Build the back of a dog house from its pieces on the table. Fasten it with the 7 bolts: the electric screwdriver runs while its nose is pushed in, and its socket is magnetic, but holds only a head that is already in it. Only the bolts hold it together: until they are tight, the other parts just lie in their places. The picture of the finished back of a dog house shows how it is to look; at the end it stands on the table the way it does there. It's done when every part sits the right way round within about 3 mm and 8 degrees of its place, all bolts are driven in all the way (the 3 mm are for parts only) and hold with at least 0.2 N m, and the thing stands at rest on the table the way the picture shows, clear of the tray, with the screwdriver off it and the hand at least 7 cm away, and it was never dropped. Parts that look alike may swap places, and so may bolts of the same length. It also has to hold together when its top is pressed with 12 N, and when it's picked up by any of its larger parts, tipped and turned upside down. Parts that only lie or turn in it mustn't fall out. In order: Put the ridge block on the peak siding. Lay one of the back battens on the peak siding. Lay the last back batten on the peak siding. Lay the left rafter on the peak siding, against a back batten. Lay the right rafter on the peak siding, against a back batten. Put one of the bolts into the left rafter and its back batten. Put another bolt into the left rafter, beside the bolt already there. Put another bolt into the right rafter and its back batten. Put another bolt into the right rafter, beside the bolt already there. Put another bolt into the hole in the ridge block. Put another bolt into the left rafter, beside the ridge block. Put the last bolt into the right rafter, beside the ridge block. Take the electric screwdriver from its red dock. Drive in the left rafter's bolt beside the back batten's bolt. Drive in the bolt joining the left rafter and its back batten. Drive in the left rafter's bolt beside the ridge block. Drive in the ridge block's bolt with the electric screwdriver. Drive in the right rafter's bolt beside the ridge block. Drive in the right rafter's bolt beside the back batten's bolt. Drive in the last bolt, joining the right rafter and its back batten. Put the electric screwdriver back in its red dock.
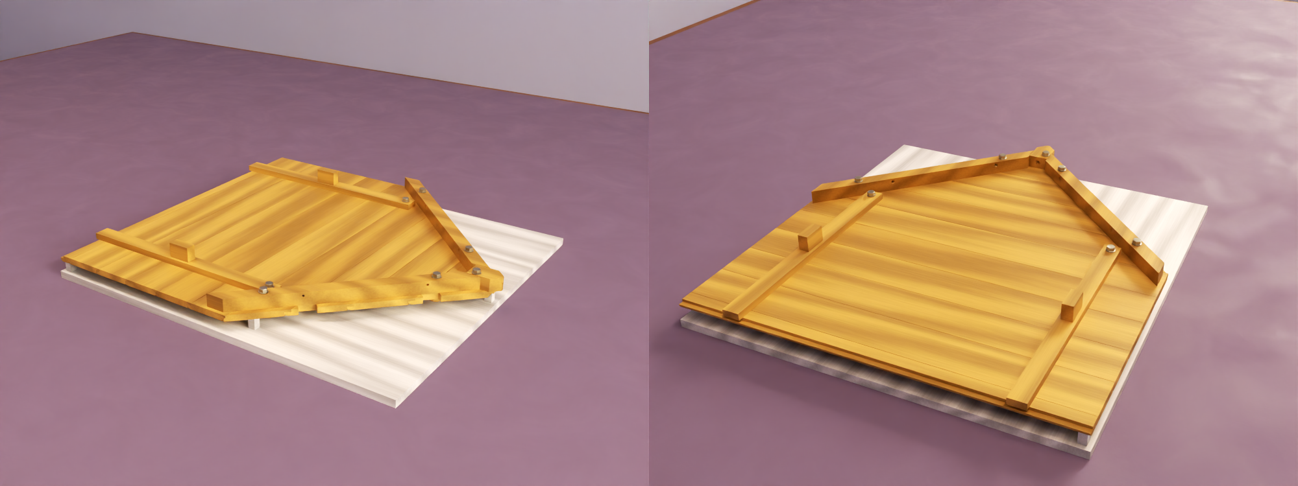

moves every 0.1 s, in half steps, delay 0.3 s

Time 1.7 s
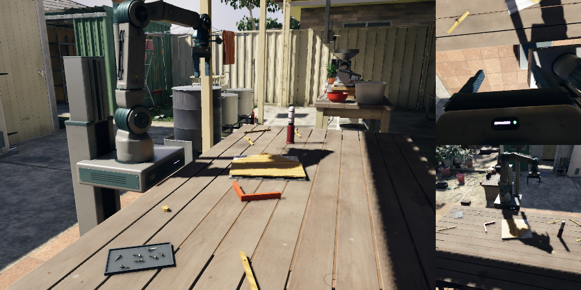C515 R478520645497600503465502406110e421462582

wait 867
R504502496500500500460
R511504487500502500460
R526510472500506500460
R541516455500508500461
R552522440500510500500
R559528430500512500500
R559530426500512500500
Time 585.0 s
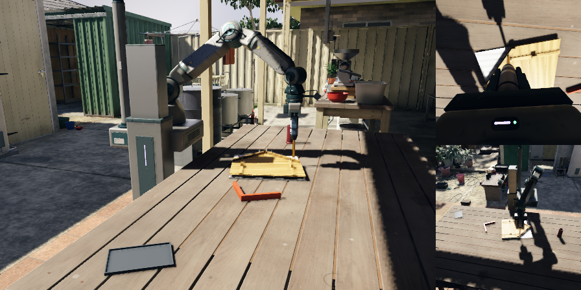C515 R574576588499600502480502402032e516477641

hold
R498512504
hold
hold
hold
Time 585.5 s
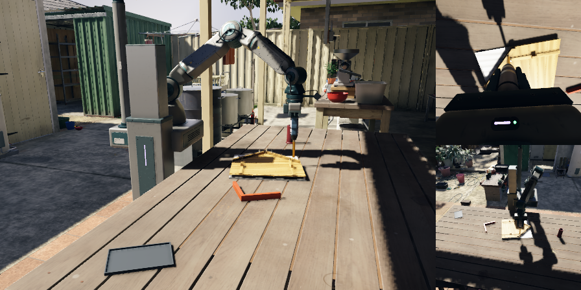C515 R574576588498600502480502402032e516477641

R498510502
hold
hold
R498512502
hold
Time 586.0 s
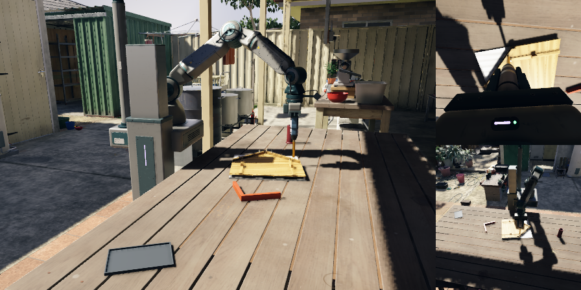C515 R574575589498600502480502402032e516477641

hold
hold
hold
hold
hold
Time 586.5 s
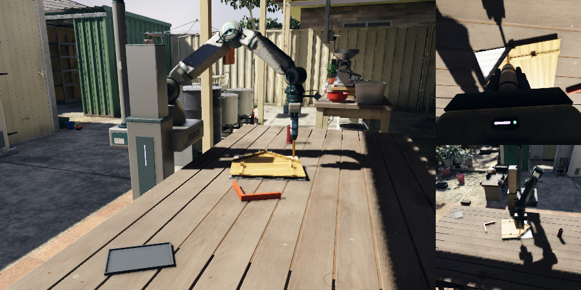C515 R574576588498600502480502402032e516477641

hold
Re490492467
hold
hold
hold
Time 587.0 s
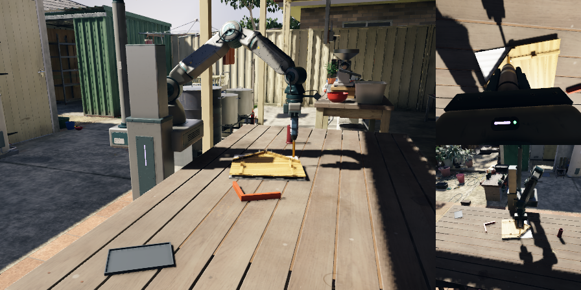C515 R574575589498600502480502402032e516477641

R498510504
hold
hold
R498512504
hold
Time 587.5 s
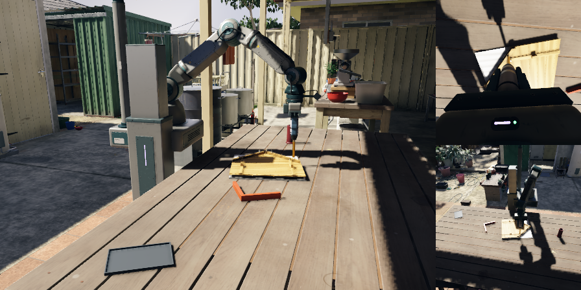C515 R574575589498600502480502402032e514475637

hold
hold
hold
hold
hold
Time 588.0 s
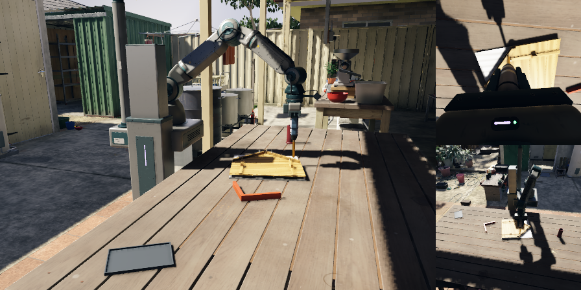C515 R574575589498600502480502402032e514475638

hold
R498510502
hold
R498512502
hold
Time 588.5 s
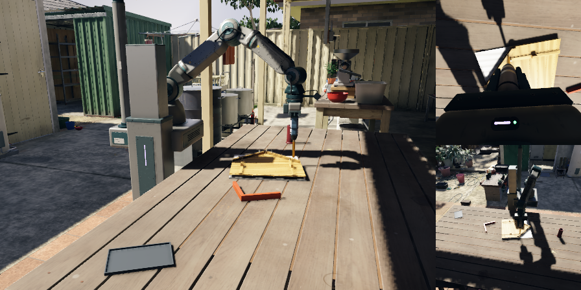C515 R574575589498600502480502402032e514475638

hold
hold
hold
hold
Re499502488
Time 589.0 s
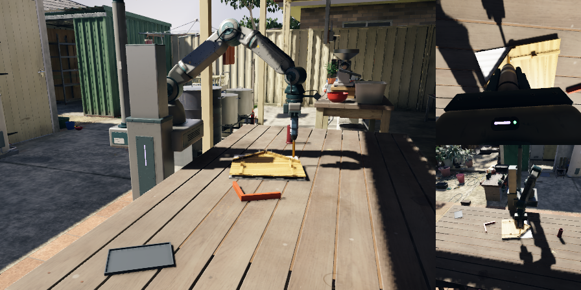C515 R574575589498600502480502402032e514475637

hold
hold
hold
hold
hold
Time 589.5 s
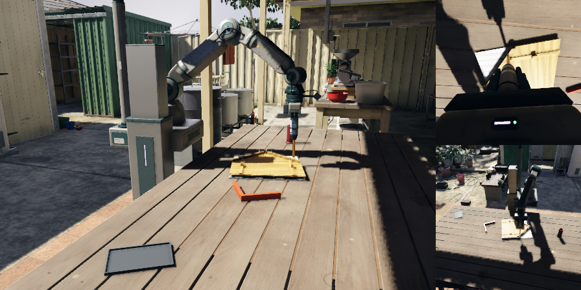C515 R574575589498600502480502402032e513475636

hold
hold
hold
hold
hold
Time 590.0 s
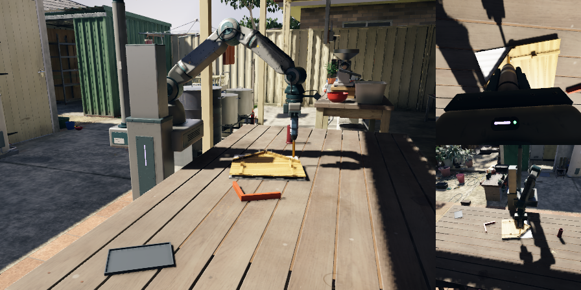C515 R574575589498600502480502402032e513475636

hold
hold
hold
hold
hold
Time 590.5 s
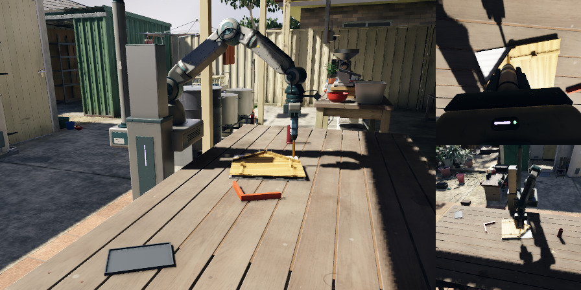C515 R574575589498600502480502402032e513475636

hold
hold
hold
hold
hold
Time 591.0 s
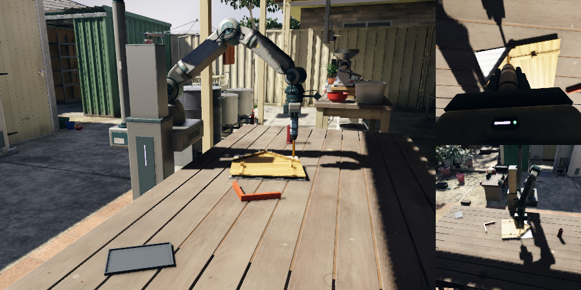C515 R574575589498600502480502402032e513475636

hold
hold
hold
hold
hold
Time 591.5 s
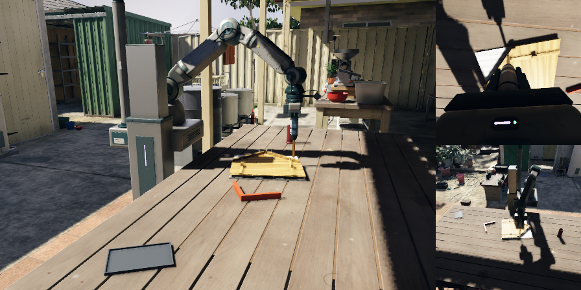C515 R574575589498600502480502402032e513475636

hold
hold
hold
hold
hold
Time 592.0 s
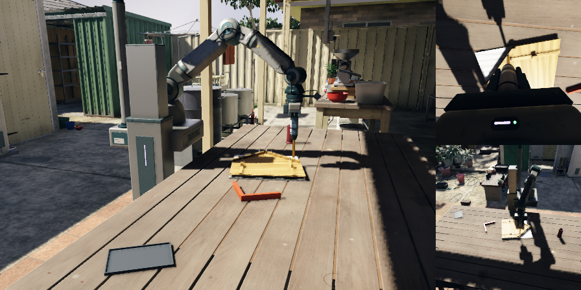C515 R574575589498600502480502402032e513475636

hold
hold
hold
hold
hold
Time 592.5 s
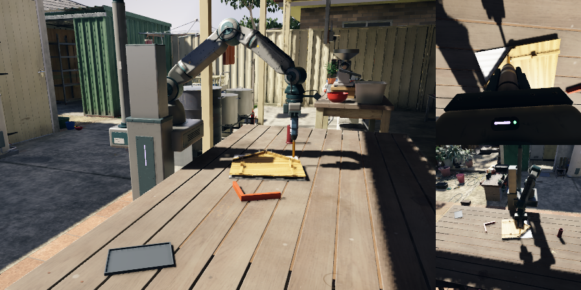C515 R574575589498600502480502402032e513475636

hold
hold
hold
hold
hold
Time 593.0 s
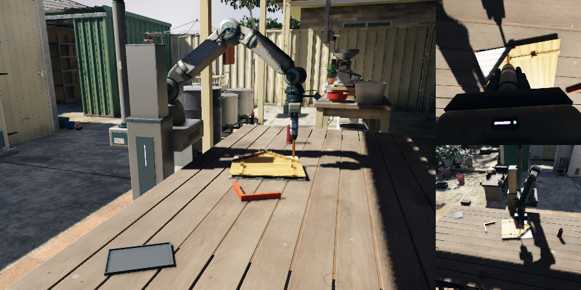C515 R574575589498600502480502402032e513475636

hold
hold
hold
hold
hold
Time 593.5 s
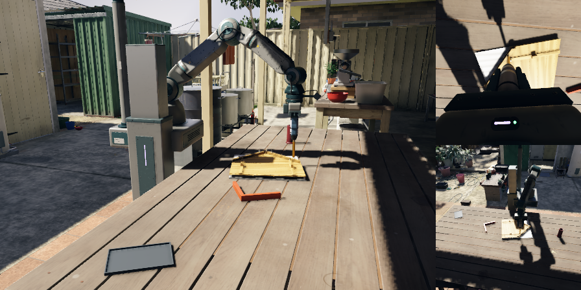C515 R574575589498600502480502402032e513475636

hold
hold
hold
hold
hold
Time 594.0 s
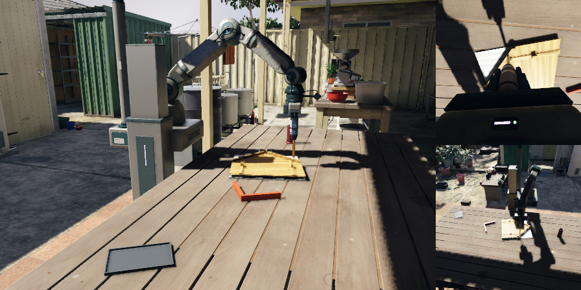C515 R574575589498600502480502402032e513475636

hold
hold
hold
hold
hold
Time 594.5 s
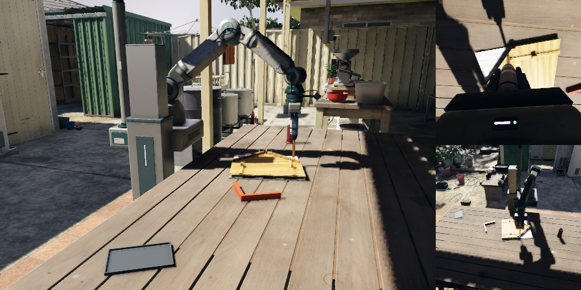C515 R574575589498600502480502402032e513475636

hold
hold
hold
hold
hold
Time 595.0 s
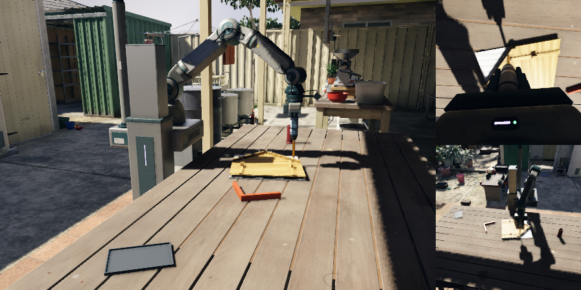C515 R574575589498600502480502402032e513475636

hold
hold
hold
hold
hold
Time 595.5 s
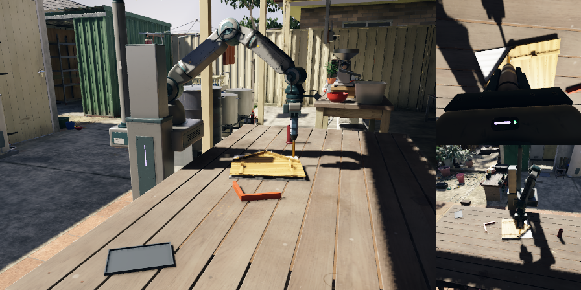C515 R574575589498600502480502402032e513475636

hold
hold
hold
hold
hold
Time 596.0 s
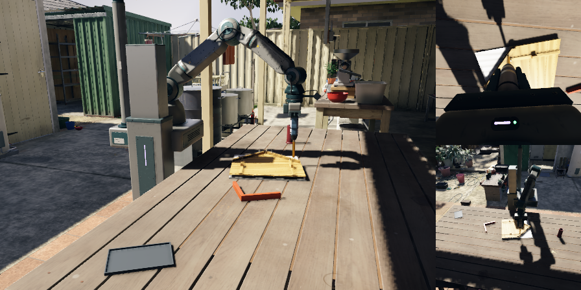C515 R574575589498600502480502402032e513475636

hold
hold
hold
hold
hold
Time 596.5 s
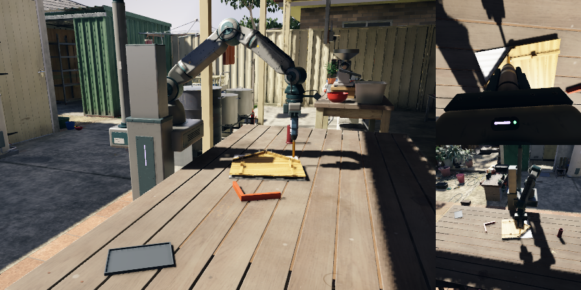C515 R574575589498600502480502402032e513475636

hold
hold
hold
hold
hold
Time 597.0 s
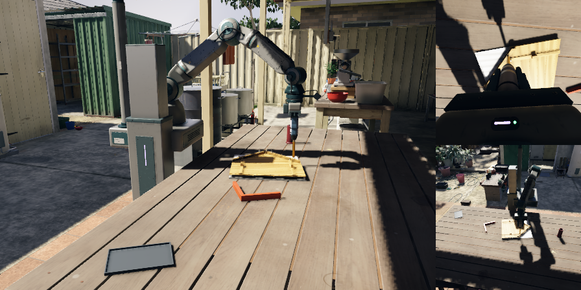C515 R574575589498600502480502402032e513475636

hold
hold
hold
hold
hold
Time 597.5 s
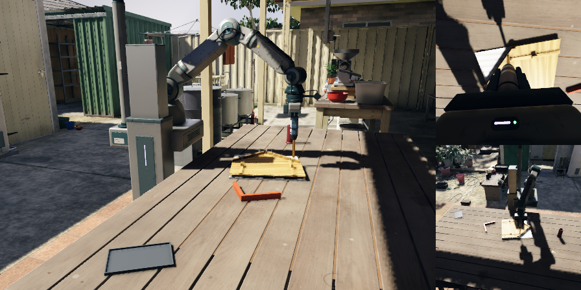C515 R574575589498600502480502402032e513475636

R498510502
R498506502
R498502502
R498500502
R498500502
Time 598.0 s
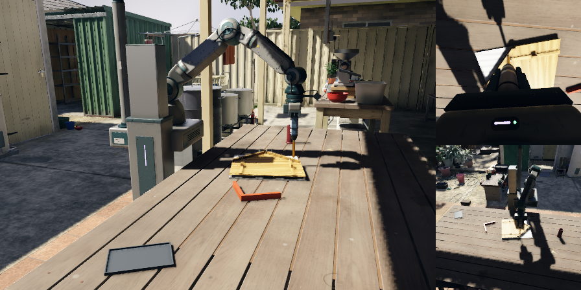C515 R574575589498600502480502402032e513475636

R498500502
hold
hold
hold
hold
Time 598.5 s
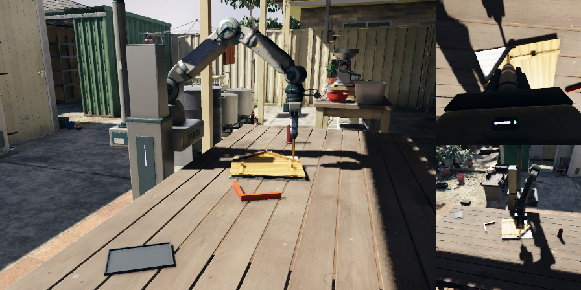C515 R574574589498600502480502402032e513474636

hold
hold
hold
hold
hold
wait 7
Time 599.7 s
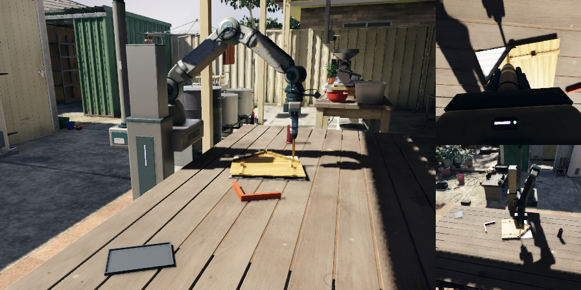C515 R574574589498600502480502402032e513474636

hold
hold
hold
hold
hold
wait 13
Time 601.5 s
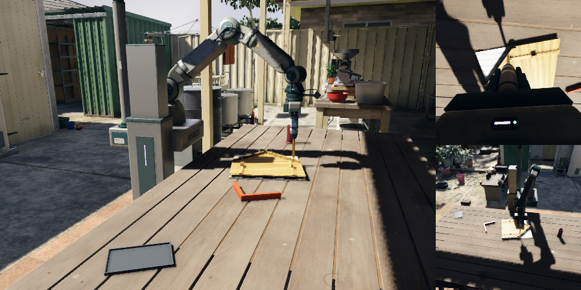C515 R574574589498600502480502402032e513474636

hold
hold
hold
hold
hold
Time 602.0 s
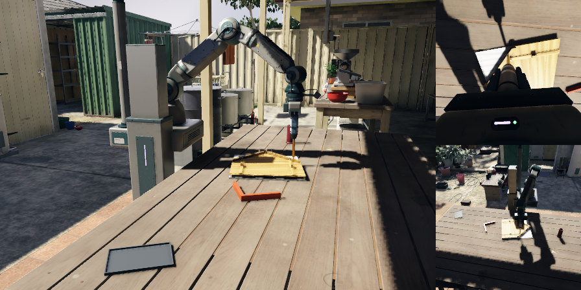C515 R574574589498600502480502402032e513474636

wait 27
R498500502
hold
R498498502
hold
R500498500
R502496500
hold
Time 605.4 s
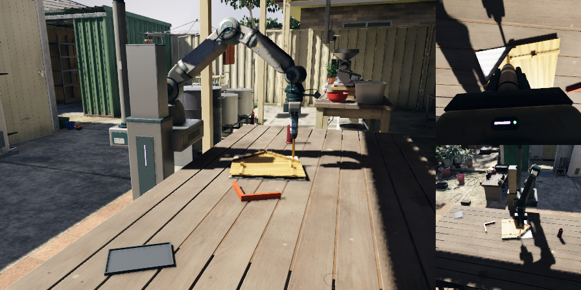C515 R574574589498600502480502402032e513474636

hold
hold
hold
hold
hold
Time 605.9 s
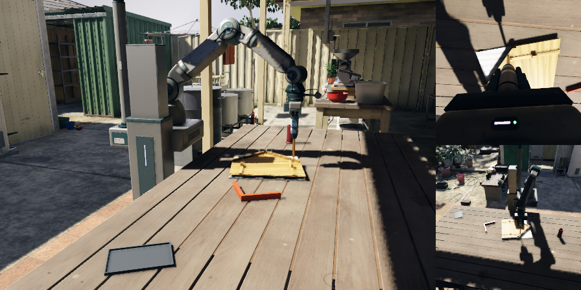C515 R574574589498600503480502402032e513474636

hold
hold
hold
hold
hold
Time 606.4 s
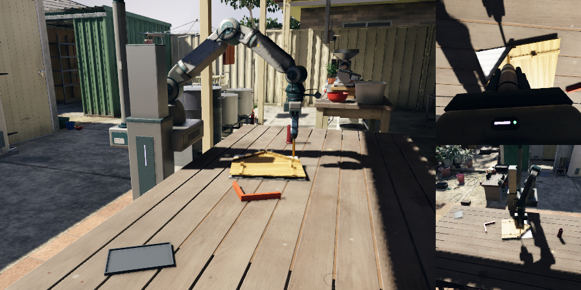C515 R574574589498600503480502402032e513474636

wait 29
R500498500
hold
hold
R500498500
hold
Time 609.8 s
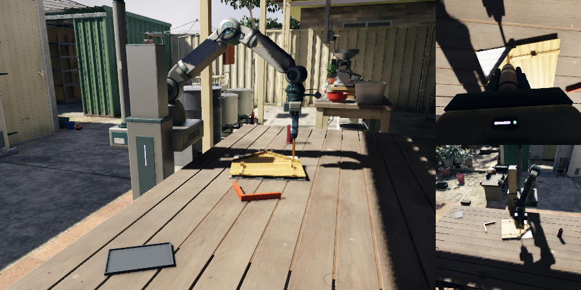C515 R574574589498600503480502402032e513474636

hold
hold
hold
hold
hold
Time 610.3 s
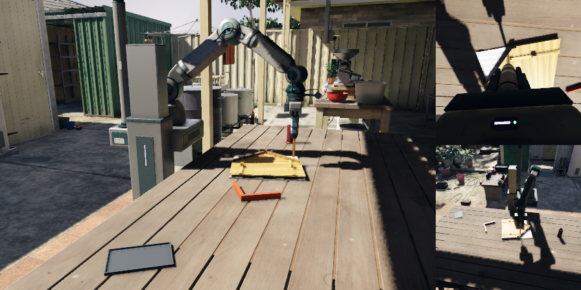C515 R574574589497600503480502402032e513475636

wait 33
R500498498
hold
hold
hold
hold
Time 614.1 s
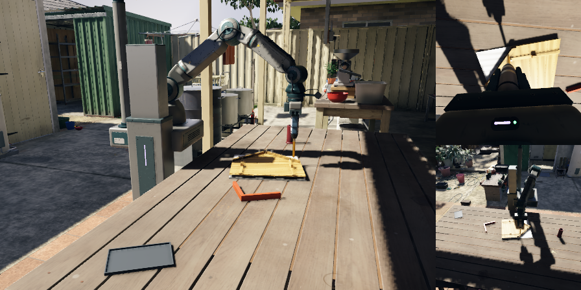C515 R574574589497600503480502402032e513475636

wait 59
R500500500
hold
R498500500
R498500500
hold
hold
hold
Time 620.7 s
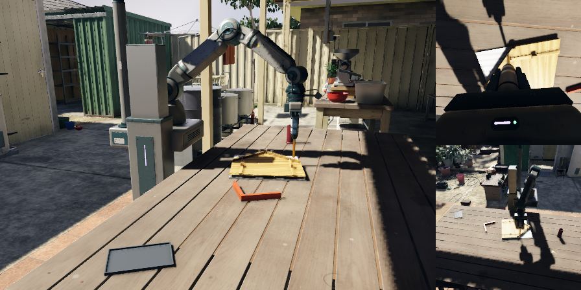C515 R574575589498600503480502402032e513475636

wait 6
R500504500
R500506500
R500508500
R500508500
R500508500
hold
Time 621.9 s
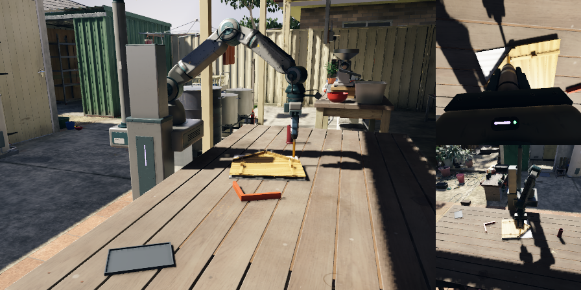C515 R574575589498600503480503402032e514475636

R498508500
hold
R500508500
R500510500
hold
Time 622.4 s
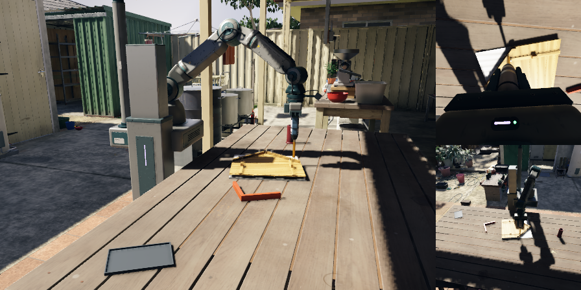C515 R574575589498600503480503402032e514475636

hold
hold
hold
hold
R500510500
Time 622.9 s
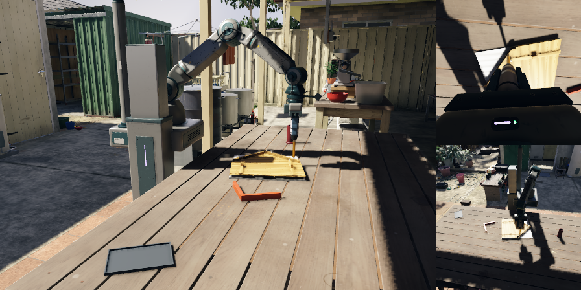C515 R574576589498600503480503402032e514475636

hold
hold
hold
hold
hold
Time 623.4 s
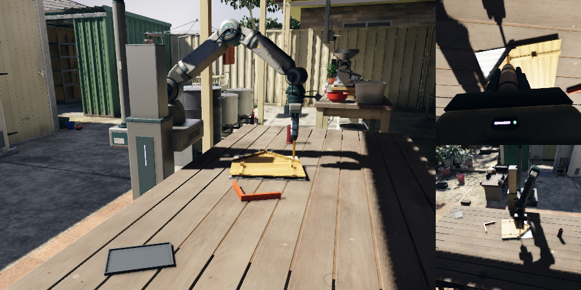C515 R574576589498600503480503402032e514475636

hold
hold
hold
Re497500492
hold
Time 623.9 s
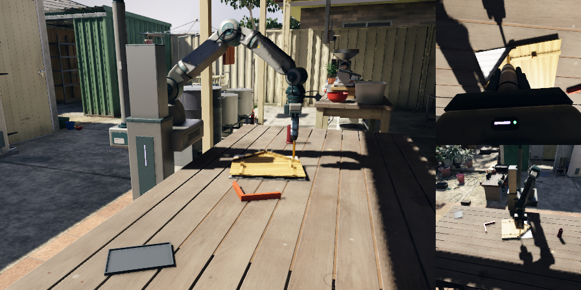C515 R574576589498600503480503402032e514476635

hold
hold
hold
hold
hold
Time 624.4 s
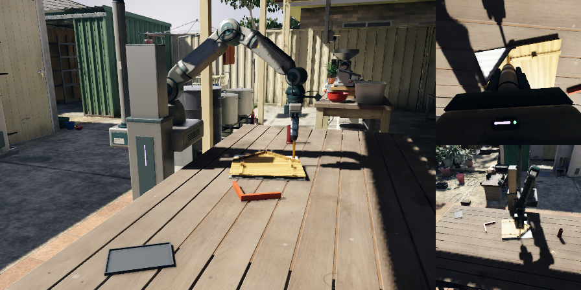C515 R574576588498600503480503402032e513475634

hold
hold
hold
hold
hold
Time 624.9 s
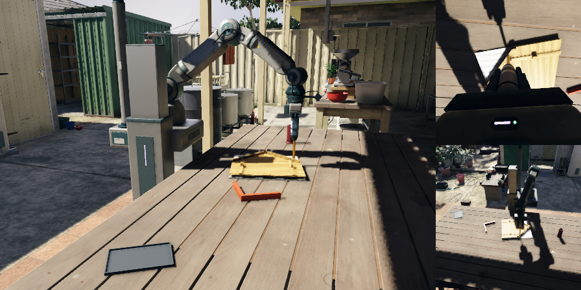C515 R574576589498600503480503402032e513475634

hold
hold
hold
hold
hold
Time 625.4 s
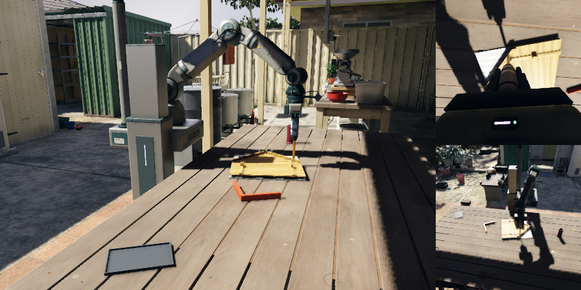C515 R574576588498600503480503402032e513475634

hold
hold
hold
hold
hold
